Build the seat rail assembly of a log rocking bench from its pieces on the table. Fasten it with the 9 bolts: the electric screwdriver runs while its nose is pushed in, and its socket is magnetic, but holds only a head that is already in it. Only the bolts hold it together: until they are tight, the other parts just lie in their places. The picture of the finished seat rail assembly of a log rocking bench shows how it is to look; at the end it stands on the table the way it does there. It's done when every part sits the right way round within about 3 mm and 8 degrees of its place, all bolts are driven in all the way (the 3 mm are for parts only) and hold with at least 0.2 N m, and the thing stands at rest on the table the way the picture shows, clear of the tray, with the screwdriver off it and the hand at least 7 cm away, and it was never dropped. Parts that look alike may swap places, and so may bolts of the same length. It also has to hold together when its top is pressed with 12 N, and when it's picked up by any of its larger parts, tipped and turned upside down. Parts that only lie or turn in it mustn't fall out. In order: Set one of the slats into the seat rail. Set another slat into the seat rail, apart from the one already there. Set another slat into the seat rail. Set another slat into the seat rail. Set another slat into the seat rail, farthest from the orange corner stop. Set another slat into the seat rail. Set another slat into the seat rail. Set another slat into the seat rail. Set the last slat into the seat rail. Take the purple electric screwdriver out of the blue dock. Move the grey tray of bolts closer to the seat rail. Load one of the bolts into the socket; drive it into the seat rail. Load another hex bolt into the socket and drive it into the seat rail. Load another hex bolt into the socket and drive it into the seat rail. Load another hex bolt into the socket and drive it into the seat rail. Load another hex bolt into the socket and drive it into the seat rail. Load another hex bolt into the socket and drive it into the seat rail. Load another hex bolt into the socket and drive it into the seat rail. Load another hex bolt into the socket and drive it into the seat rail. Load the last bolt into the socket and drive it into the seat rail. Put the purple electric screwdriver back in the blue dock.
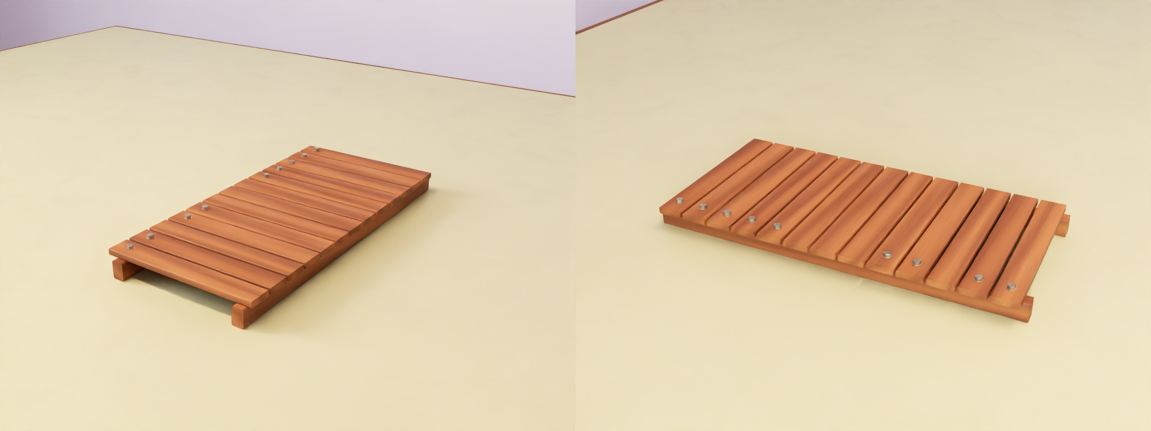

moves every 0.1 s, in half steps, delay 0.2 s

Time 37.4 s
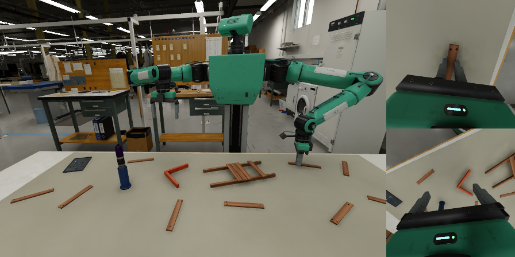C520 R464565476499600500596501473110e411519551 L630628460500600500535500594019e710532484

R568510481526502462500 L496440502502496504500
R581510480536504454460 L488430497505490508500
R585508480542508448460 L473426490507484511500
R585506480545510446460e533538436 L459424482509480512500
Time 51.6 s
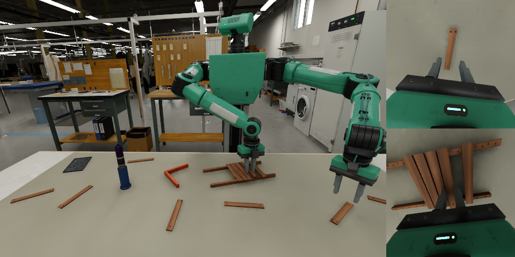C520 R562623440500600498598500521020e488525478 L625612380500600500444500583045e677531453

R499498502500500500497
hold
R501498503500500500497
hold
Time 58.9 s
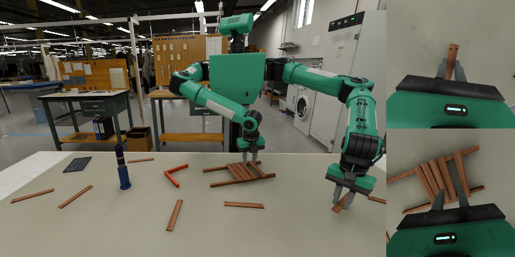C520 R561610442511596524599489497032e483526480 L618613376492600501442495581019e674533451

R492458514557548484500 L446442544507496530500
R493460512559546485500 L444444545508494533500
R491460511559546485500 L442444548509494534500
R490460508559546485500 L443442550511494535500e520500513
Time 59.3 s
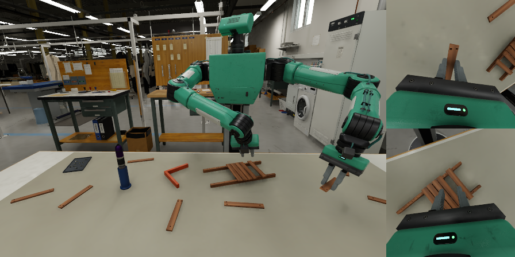C520 R560601444536577553590487458032e479535482 L608600384472596504442480579019e681532455

R490458508560546483500 L441444550514494535500
R491458506562546484500e472544523 L441442550514494535500
R491460504562544484500 L441444550517494534500
R490460501560544483500 L443442550517496534500
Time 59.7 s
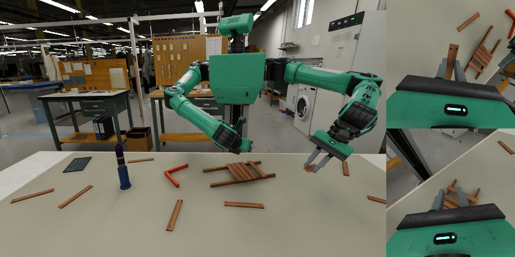C520 R558593445563544563570503428032e473544487 L595588394449585509446459574019e686532459

R488460500561544481500 L444442552518496532500
R488460497561544481500e450542547 L445440551519496530500
R486460496561544481500 L446442549518494528500
R484458495560542479500 L444442548519496526500
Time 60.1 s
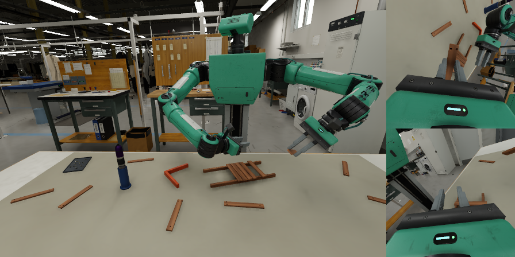C520 R556584445586509551546531417032e462553495 L584577404430569517455439566019e688534461

R483458494560542479500 L445444551520496524500e495508497
R482458491560542479500e444536567 L446444549519498523500
R481456488560542476500 L447446547516498519500
R481454488558542475500 L445452546517498518500
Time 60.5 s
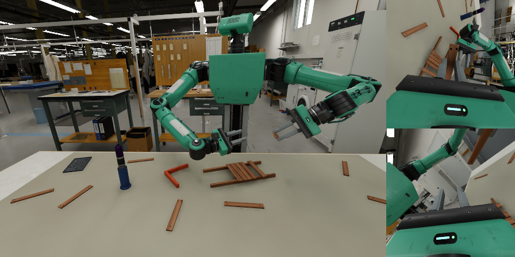C520 R553576443596479519528562426032e449561509 L572565414418552523466423554019e689536462

R486458489553538476500e467534564 L446464542515498514500
R494460487544532478500 L450478535511498509500
R511468486530522486500 L459492524506500506500
R521478489516512493500 L469504516502500504500
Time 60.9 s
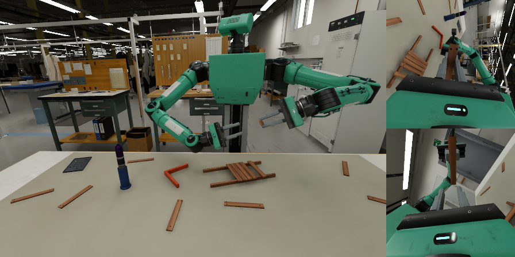C520 R550567440591463480522583449032e442568523 L561556423412540527475414545019e686538460

R518488494505506496500 L483506508
R507494500
R501498503500500500500 L499496502
hold
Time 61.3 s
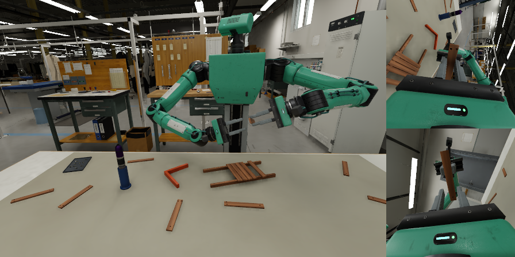C520 R553563437586461468523587457032e444571524 L555557426411537527477413543019e684540459

hold
hold
hold
hold
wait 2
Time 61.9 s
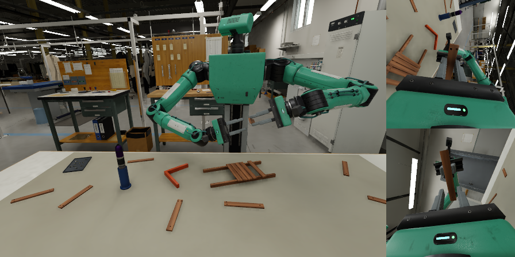C520 R553563437587461468523587457032e444570523 L555557426411537527476413543019e684539459

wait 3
R506494501
R515490498
R525488494
R528486494
R525486494
R519488495498500499500
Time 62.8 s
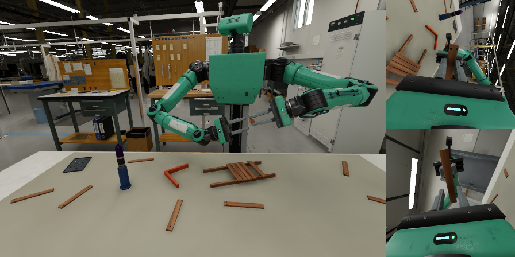C520 R557561436587461468523587457032e446571521 L555557426411537527476413543019e684539459

R514492497
R509494501
R503496502
hold
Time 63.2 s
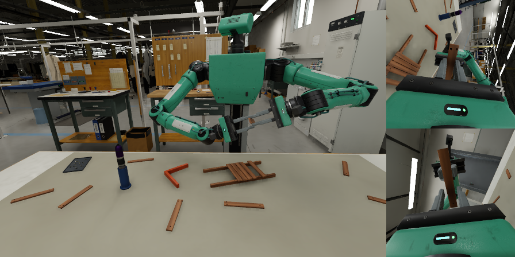C520 R561560435586461469523587456032e449572519 L555557425411537527476413543019e684539459

R499498502
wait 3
R499498502500500500468
hold
hold
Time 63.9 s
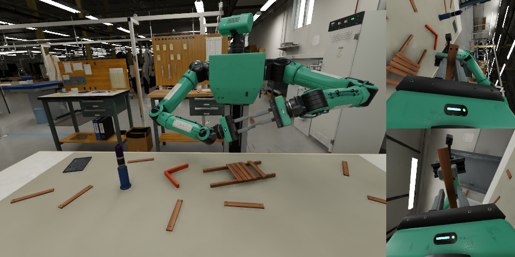C520 R561559435586461468523587456024e449572519 L555557426411537527476413543019e684539459

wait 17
L501498503500500500514
L501498503500500500513
L498498503
L498498503
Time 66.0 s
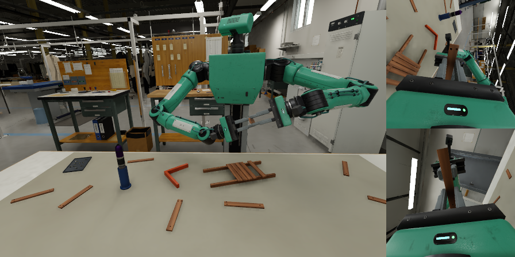C520 R561559435586461468523587456020e449572519 L555557426411537527477413543033e684539459

hold
hold
R498500503 L501498503
R490506508491498504500 L508494498
R483514513478496510500e491484492 L517490496
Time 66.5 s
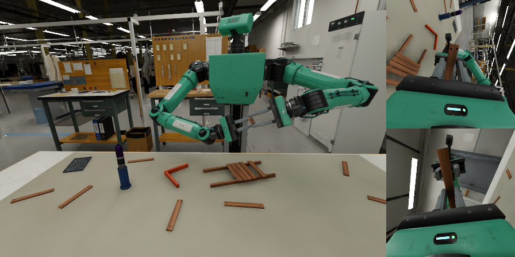C520 R561560435586461468523587456020e449572519 L555557426411537527477413543032e684539459

R481522512460494515500 L528486494
R484528511444492522500 L533484492498502499500e515486507
R489530510436490524500 L539488487493504496500
R489532510433488524500 L539494482485508493514
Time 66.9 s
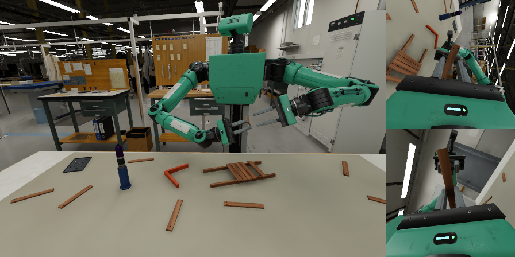C520 R557564436591464482517574435020e448568517 L561554424411538527477413543032e687538461

R489532510433488524500e515474465 L523514474479510489500
R490530508433486524500 L503534469473514486500
R490532508433484524500 L485548467470516484500
R489534507433482524500 L476552471468518483500
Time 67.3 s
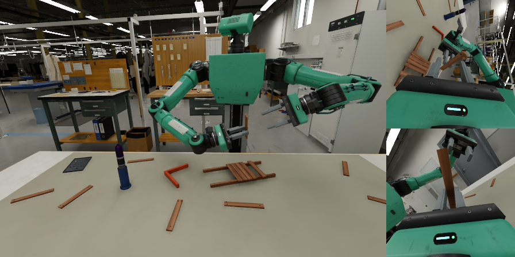C520 R556571438597478506514537408020e450563510 L566557418417548528474422557046e686536460

R489532507433480524500e516464463 L473552476468520480500
R489532507435478525500 L473548476468520480500
R489532507436476526500 L474548477469520478500e443488467
R489534507436474526500 L474546477470522477500
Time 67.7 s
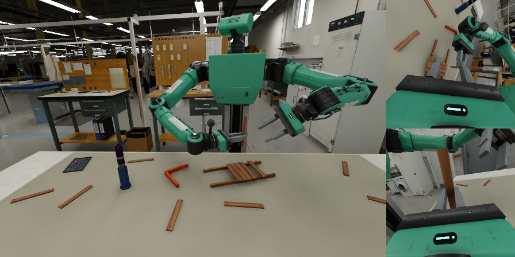C520 R553579439597503525525493403020e453557504 L561569412428564526475441577046e675536453

R486534503438472528500 L476546478471522475500
R485536502440472529500 L476548478471522475500
R486534500439470530500 L476546478472522473500
R486536500441468531500e506452475 L476544478475522473500
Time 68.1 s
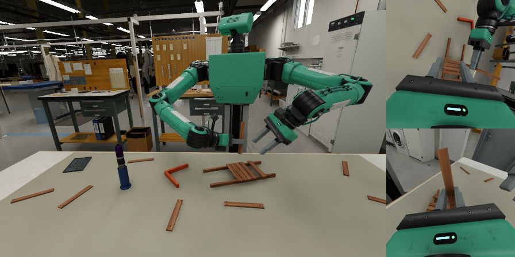C520 R550587439587535535547460422020e455549498 L556579406445580521481463591046e664534447

R484534499444466533500 L476546478476524471500e426486475
R482536498446466534500 L477548476476524471500
R480536497446466537500 L476546474479522470500
R480538497450464539500 L475548475480522471500
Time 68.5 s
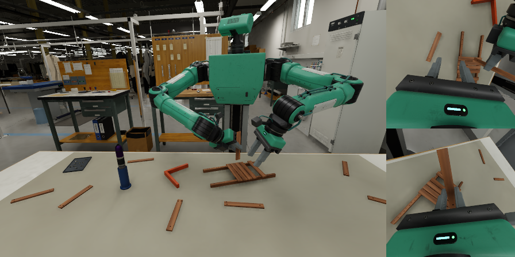C520 R547595438566568532574448457020e455538494 L551590401466593514492482598046e649531442

R480536495453464541500 L477546476482522472500
R481538493454466544500 L479546477484520473500
R480540495457466546500 L482542479487516475500
R482540496462468547500e541452471 L483542485489512479500
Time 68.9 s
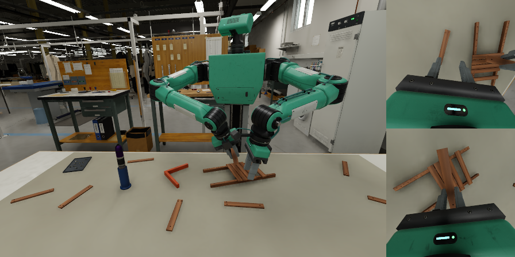C520 R543603437535592516594465495020e458528490 L546600395487599506505495600046e632531440

R484536495469474542500 L490538489492510483500e444508503
R489534495476480535500 L496536495493506489500
R494536499487490520500 L499526497496504495500
R497538501 L501524503
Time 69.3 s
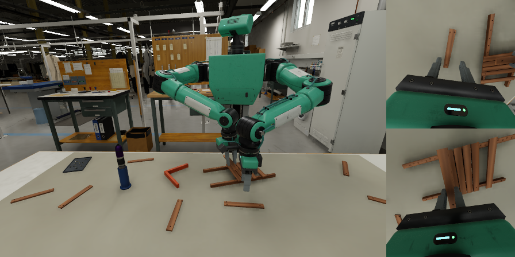C520 R539612435504600497598496520020e466520485 L544609392500600500513500599046e621532440

R499526502499500502500 L501512503
hold
R501498503
hold
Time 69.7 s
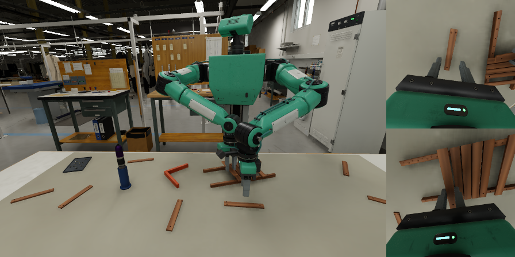C520 R539617435500600495598501521020e468523484 L544612392500600500514500599046e620534440

hold
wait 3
R501498503500500500506
R499502502
R500508500
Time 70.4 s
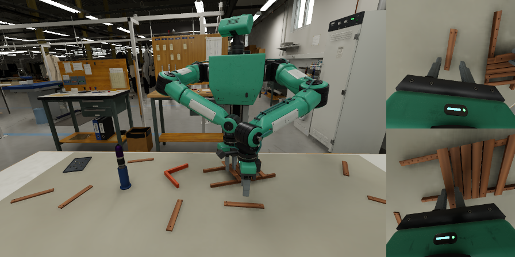C520 R539617435500600495598500521020e468523484 L544612392500600500514500599046e621534440

R502514501
R502516501501500498500
R501514503
R499510502
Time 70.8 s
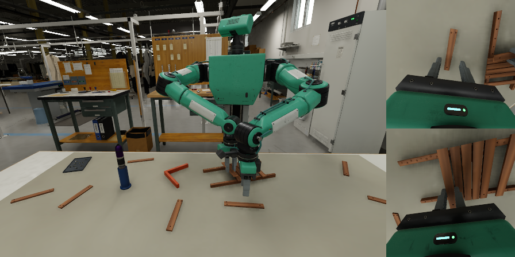C520 R539620435501600496598500521020e469525484 L544612392500600500514500599046e621534440

R499506502
R501504503 L501498503
R501502503
R499502502
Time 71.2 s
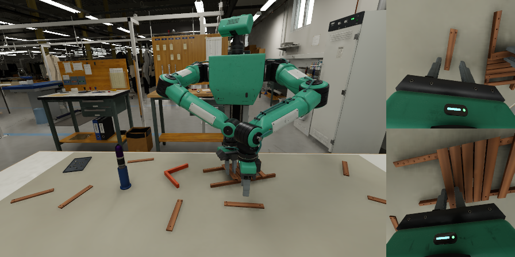C520 R539622435501600496598500521020e469526484 L544612392500600500514500599046e621534440

hold
hold
hold
hold
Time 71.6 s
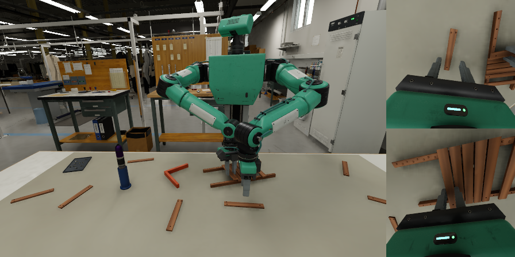C520 R539623435501600496598500521020e469526484 L544612392500600500514500599046e621534440

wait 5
R501500503498500499514
R501500503498500499504
hold
R501500503499500502497
hold
R501500503500500500497
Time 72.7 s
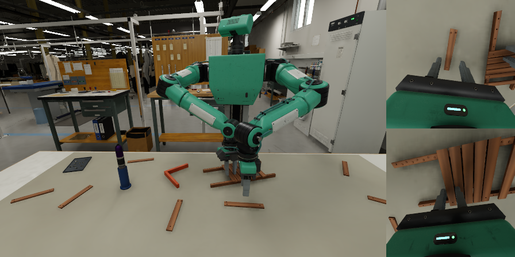C520 R539623435502600496598499521026e469526484 L544612392500600500514500599046e621534440

hold
R499500502500500500497
hold
hold
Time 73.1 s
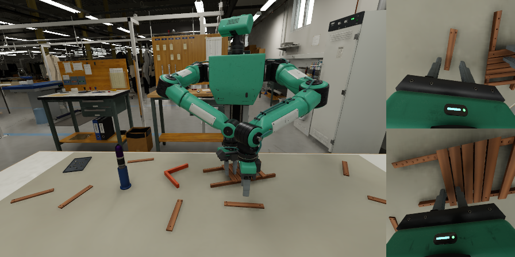C520 R539623435501600496598500521026e469526484 L544612392500600500514500599046e621534440

hold
hold
R500498500500500500503
hold
R501500503500500500497
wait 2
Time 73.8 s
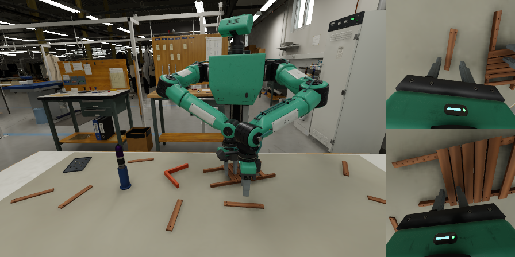C520 R539623435501600496598499521029e469526484 L544612392500600500514500599046e621534440

hold
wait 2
R499498502499500502503
R499498502499500502503
R501500503500500500497
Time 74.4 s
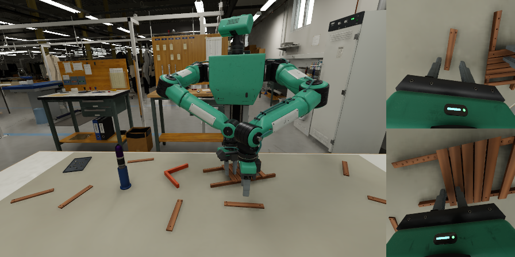C520 R539623435501600496598500521029e469526484 L544612392500600500514500599046e621534440

hold
hold
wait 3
R499498502500500500503
R499498502500500500503
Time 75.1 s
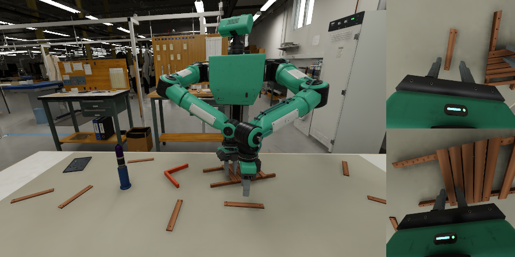C520 R539623435501600496598500521026e469526484 L544612392500600500514500599046e621534440

R502500501500500500496
hold
hold
hold
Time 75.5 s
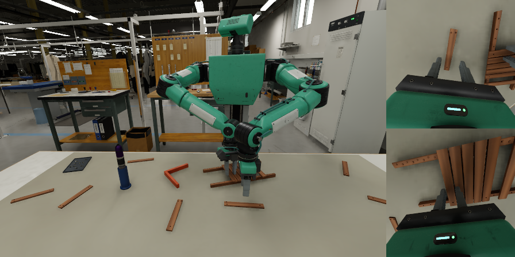C520 R539623435501600496598500521024e469526484 L544612392500600500514500599046e621534440

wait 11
L501498503500500500486
L492506502
L483520501
L473534502
L470544503
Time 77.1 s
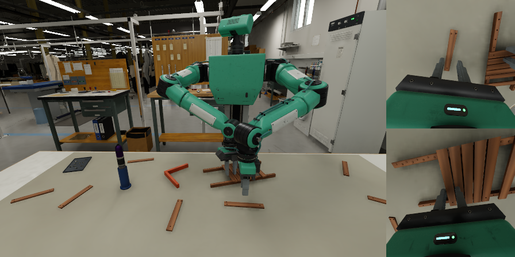C520 R539623435501600496598500521024e470527484 L542614392500600500514500599032e618536441

L475546503
R499498502 L486548503
L493536503
L498526503
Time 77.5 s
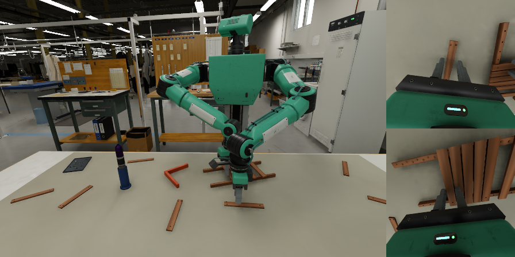C520 R539623435501600496598499521024e470527484 L537623392500600500514500599032e612540443

L499512502
hold
hold
hold
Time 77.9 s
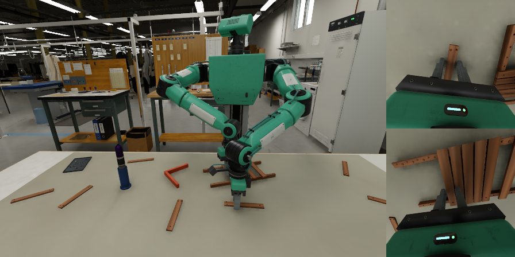C520 R539623435501600496598500521024e469526484 L537628392500600500514500599032e609544444

hold
hold
hold
L501498503500500500468
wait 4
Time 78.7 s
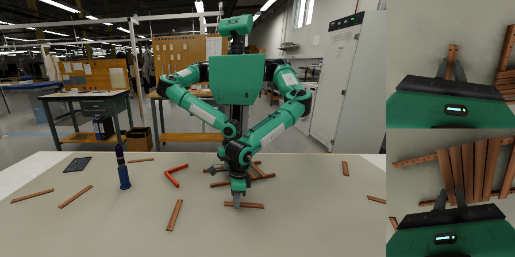C520 R539623435501600496598500521024e469526484 L537628392500600500514500599019e609544444

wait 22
L501490503
L502468501
L502442504502498504500e514470490
L503422511509494512500
L506408520514488523500
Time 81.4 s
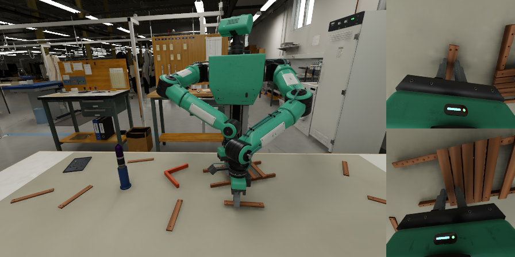C520 R539623435501600496598499521024e469526484 L537624392500600500513500599019e611541443

L516402531521482534500
L527402540526478542500e615490494
L533404549530474547500
L534402552533472549500
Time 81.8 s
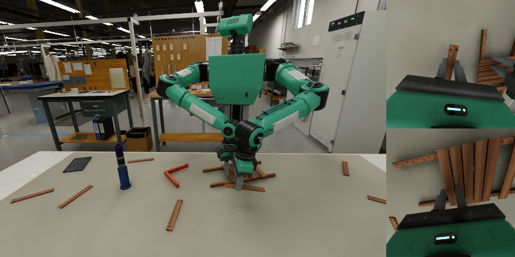C520 R539623435501600496598499521024e469526484 L538608396485598508506493600019e624536441

L536402553538472549500
L536404553538472549500e611524534
L536404553539472548500
R499492502 L538402552538474545500
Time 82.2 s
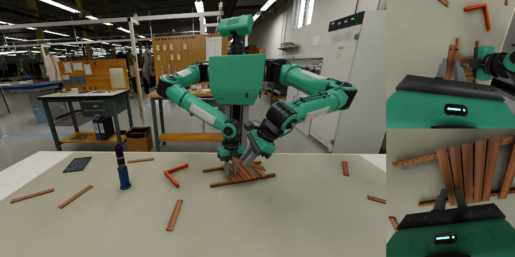C520 R539623435501600496598500521024e469527484 L546585407446581524491467594019e658539446

R498474503 L541402551537476539500
R500458504505504496500 L538406552533480534500e579508544
R502456508518514490500 L531414552528484527500
R503462511534524483508 L516432546522488521500
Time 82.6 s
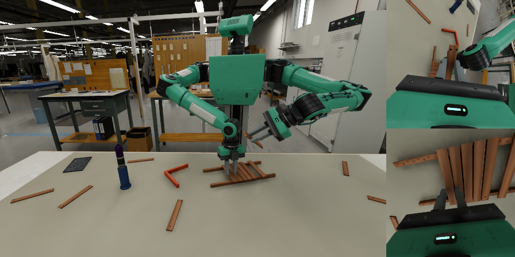C520 R539619435501600497598499520024e468524485 L555565417420553528489441580019e677542455

R505462515547532477500 L489466536515494514500
R508460517552536473500 L472492523507496507500
R508458517555538473500
R508456517556540474500 L494500506500500500500
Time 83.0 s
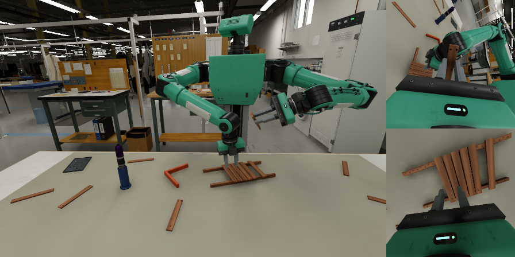C520 R541611437516596521599484499032e466528486 L556554426412538528492429570019e683543459

R511456516555540475500
R512458515554540474500
R509458512555540475500e501540510
R507458511555540475500 L496498502
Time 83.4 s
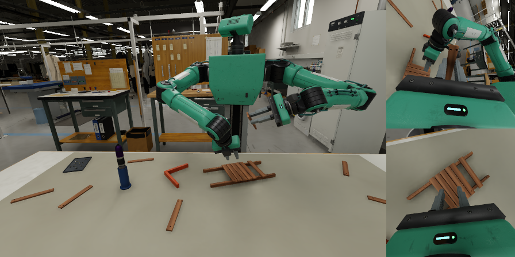C520 R543602440544576548589474462032e466537488 L555555426412538528492429570019e682543459

R508458510555540475500
R507458507556540474500
R508458505556538474500
R507458504555538475500e477544530
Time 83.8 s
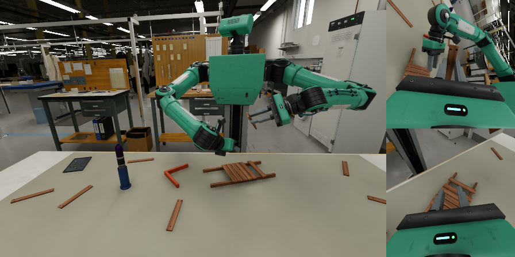C520 R545593442571544556568482429032e463546492 L554555426412538528491429570019e682543459

R507458504555538475500
R506458501556540474500
R504458500556540474500
R504458498556538474500e460540553
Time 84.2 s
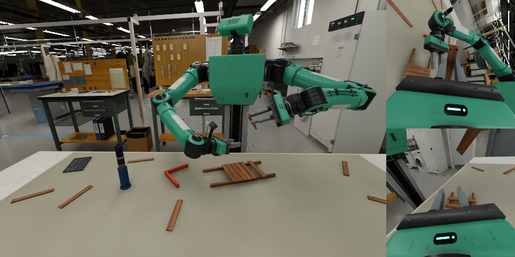C520 R546584442590508543543505410032e456555500 L554555426412538528492429570019e682543459

R504458498556538474500
R505458496556538474500
R504456493556540471500
R505458492553538472500
